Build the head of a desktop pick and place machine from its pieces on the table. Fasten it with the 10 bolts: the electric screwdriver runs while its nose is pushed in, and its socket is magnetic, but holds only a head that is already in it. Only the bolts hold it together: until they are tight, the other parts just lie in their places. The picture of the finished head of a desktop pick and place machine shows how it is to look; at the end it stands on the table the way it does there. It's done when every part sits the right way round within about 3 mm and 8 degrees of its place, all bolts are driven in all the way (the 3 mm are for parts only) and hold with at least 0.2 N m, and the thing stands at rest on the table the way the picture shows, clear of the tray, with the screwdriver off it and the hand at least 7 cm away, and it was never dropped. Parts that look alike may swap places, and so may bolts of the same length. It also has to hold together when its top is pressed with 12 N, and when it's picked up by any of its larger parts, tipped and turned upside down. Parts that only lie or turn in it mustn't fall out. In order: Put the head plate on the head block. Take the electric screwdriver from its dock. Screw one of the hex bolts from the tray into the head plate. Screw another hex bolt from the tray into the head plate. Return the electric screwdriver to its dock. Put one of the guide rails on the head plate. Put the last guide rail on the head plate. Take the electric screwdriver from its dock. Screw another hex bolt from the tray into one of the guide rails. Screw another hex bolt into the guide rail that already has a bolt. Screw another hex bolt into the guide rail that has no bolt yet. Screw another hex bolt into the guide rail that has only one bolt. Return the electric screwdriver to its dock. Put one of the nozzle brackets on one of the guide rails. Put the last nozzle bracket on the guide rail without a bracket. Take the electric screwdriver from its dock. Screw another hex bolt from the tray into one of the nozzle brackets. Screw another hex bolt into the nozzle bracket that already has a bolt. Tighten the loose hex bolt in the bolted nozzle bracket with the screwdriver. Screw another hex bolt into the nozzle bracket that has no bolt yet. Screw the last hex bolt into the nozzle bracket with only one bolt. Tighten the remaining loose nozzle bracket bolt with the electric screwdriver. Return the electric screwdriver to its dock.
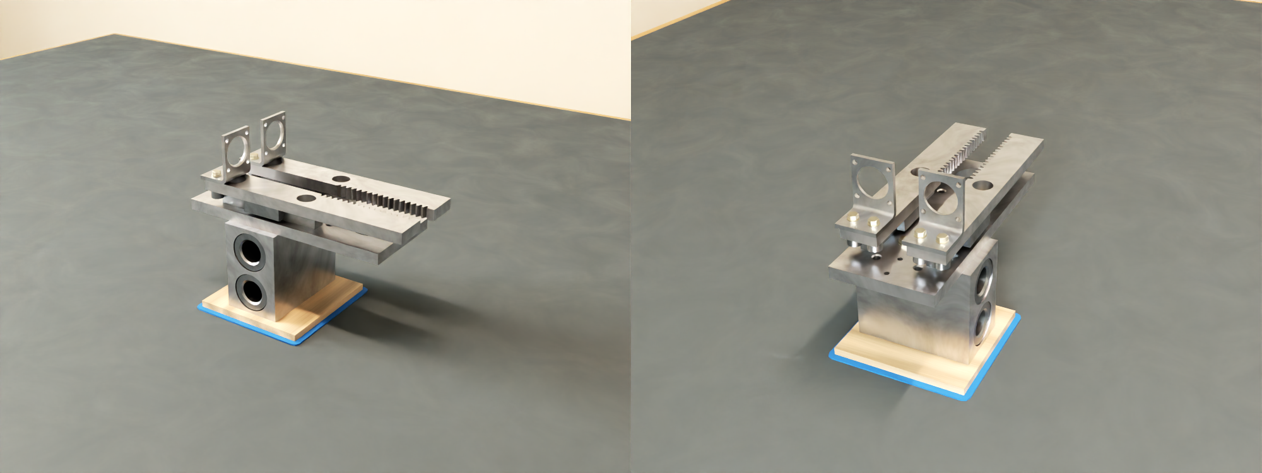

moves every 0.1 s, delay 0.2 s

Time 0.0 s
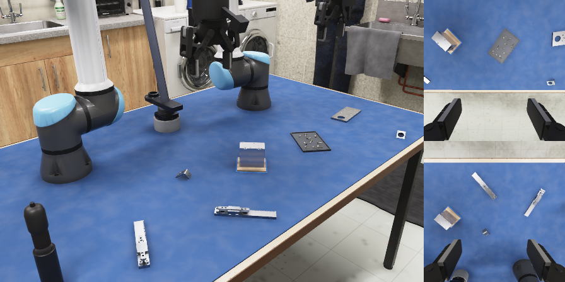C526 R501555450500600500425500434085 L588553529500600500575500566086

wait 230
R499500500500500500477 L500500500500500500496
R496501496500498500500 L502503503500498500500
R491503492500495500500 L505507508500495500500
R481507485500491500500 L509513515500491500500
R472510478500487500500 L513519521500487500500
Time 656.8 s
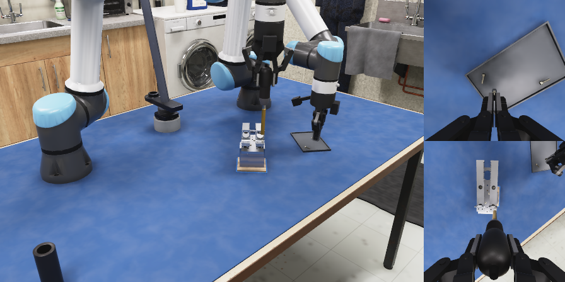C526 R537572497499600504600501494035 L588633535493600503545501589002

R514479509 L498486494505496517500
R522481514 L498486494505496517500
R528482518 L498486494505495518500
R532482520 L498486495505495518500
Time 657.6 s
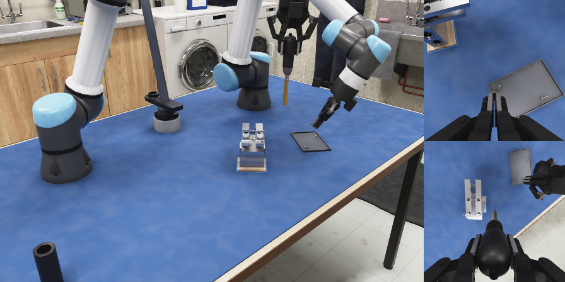C526 R558555510499600504600501494035 L585620531446584511531507595002

R532485520 L498486494505496518500
R528487518 L498486494505496518500
R522493514 L498486494505496518500
R514499509 L498486494505495518500
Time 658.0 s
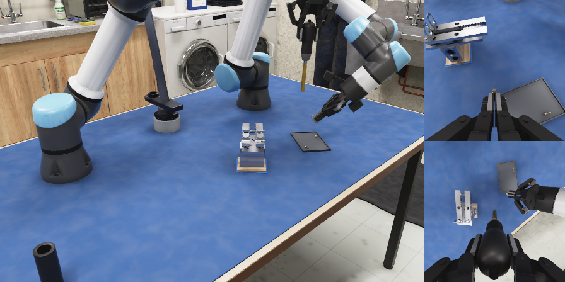C526 R571548519499600504600501494035 L584613528427567513524507597002

R507503504 L499485494505495518500
R502505501 L499485494505496518500
R501504500 L498486494505496518500
R500502500 L498486494505496518500
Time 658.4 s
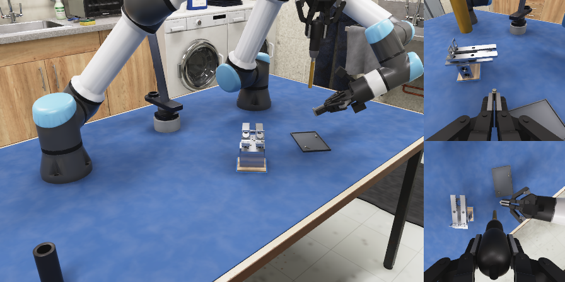C526 R575549522499600504600501494035 L584607525412546511515505599002

L499486494505496518500
L498488495504496516500
L495491496503497513500
L493495497502498509500
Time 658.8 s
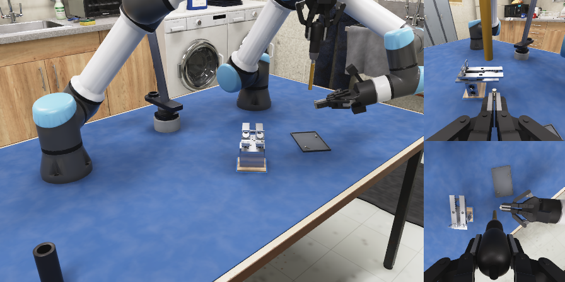C526 R575550522499600504600501494035 L583601523403523508509501600002

L491499499501499505500
L491501500
L493501500
L496500500
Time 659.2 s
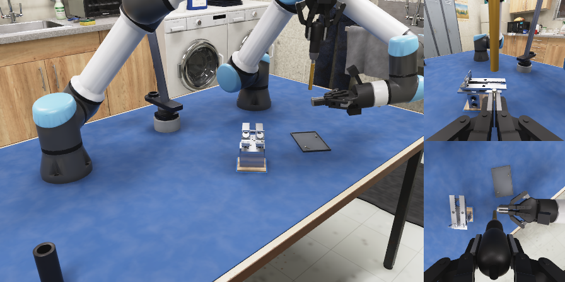C526 R575550522499600504600501494035 L579599522401515507507500600002

L498500500
hold
hold
hold
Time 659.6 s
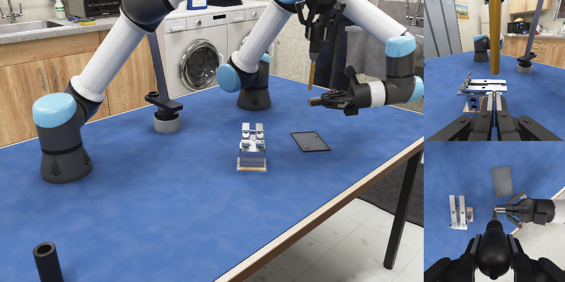C526 R575550522499600504600501494035 L578599522401514507507500600002

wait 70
R502499499
R502501499500500501500
R501504499
R500506500
R500507500
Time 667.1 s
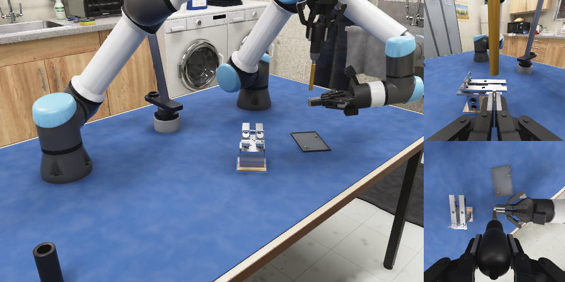C526 R576551521498600504600502494035 L578599522401515507507500600002

R500508500
R500509500
R500507500
R499505500
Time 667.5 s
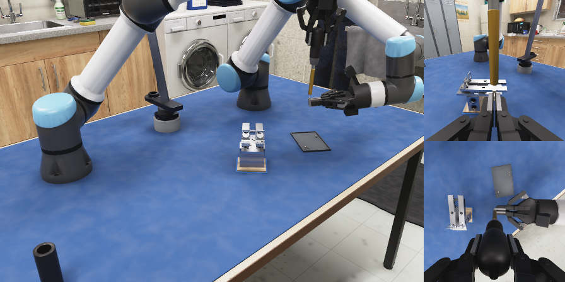C526 R576555521498600504600502494035 L578599522401514507507500600002

R499504500
R500504500
R500505500
R500506500
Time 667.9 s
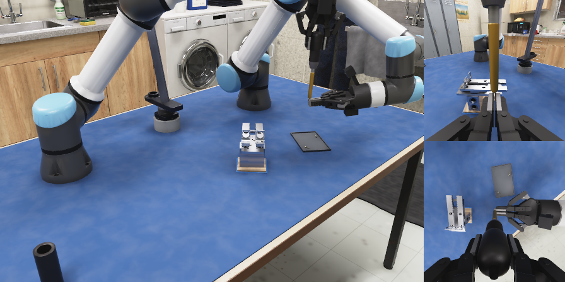C526 R576556522498600504600502494035 L578600522401515507507500600002

R500506500
hold
hold
R501501500
